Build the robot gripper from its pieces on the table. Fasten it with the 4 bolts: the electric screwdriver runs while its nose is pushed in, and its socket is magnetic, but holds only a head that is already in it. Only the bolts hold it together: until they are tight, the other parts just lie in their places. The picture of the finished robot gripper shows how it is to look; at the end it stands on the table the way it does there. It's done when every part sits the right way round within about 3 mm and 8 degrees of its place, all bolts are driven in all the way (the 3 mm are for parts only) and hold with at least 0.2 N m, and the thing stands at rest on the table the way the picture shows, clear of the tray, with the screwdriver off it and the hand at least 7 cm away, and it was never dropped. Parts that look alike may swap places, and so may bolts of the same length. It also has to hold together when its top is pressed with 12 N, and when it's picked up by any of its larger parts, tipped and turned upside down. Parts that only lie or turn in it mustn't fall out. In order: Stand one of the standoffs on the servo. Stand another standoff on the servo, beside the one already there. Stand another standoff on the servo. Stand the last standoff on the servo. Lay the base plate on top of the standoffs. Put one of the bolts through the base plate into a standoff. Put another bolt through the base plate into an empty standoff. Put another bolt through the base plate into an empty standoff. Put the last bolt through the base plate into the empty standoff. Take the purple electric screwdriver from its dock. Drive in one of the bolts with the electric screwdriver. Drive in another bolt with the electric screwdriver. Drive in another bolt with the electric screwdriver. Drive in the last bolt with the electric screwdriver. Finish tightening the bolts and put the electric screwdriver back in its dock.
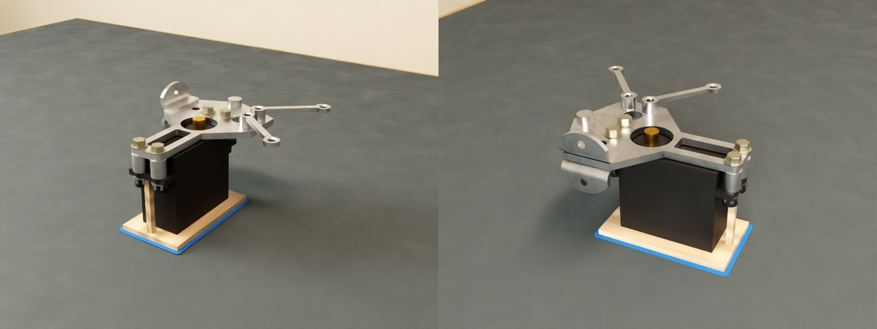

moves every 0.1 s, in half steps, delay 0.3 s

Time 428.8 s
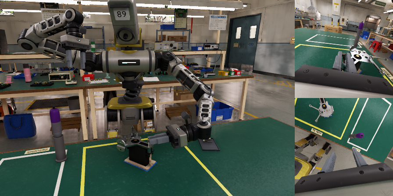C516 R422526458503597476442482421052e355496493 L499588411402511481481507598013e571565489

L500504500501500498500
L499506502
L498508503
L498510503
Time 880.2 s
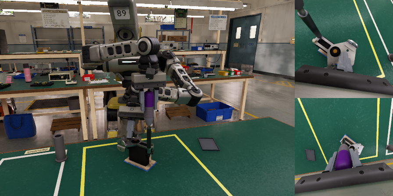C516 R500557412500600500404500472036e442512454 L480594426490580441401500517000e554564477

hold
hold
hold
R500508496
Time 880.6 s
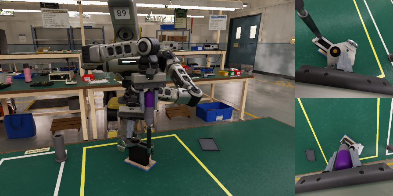C516 R500558412500600499404500472036e442512454 L480594426490580441401500517000e554564477

hold
R501508498
hold
hold
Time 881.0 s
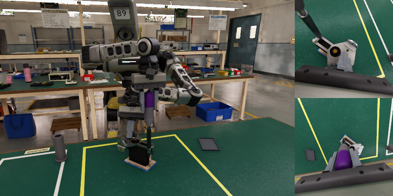C516 R500558412501600500404500472036e442512454 L480594426490580441401500517000e554564477

hold
hold
hold
hold
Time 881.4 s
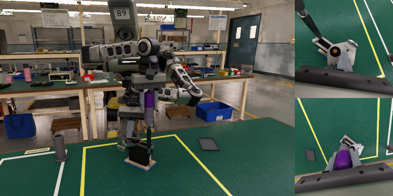C516 R500558412500600499404500472036e442512454 L480594426490580441401500517000e554564477

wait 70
R502500497
R502492497
R501486498
R502480501
R506480506
R511490513 L504516500
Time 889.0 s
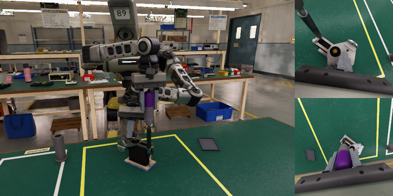C516 R500557411500600500404500472036e442512454 L480594426490580441401500517000e554564477

R512498519
R512502519
R507504511 L504518500
R503504502
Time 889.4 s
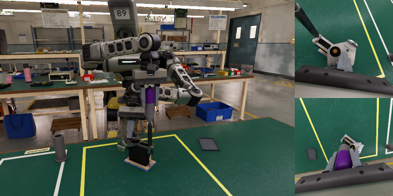C516 R501554413501600499404500472036e443510454 L480594426490580441401500517000e554564477

R501502498
hold
hold
hold
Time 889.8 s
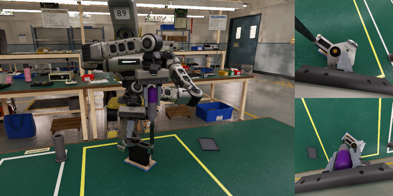C516 R503555416501600499404500472036e442511454 L480594426490580441401500517000e554564477

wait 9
R498504499
R498508499
R501510498
R501510498
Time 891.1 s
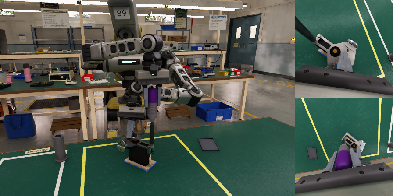C516 R503555416501600499404500472036e442511454 L480594426490580441401500517000e554564477

R501512498
hold
hold
R501504498
